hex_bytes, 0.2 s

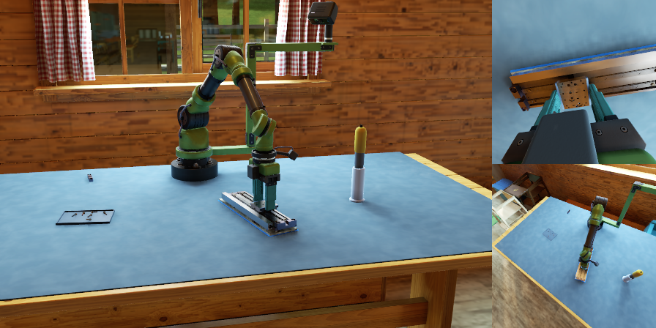R 52 523 1426, 1 100 0, -48 1 88, 56. Camera 570, 0 28 96, 100 0 0

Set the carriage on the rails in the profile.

8057F1838800800800821
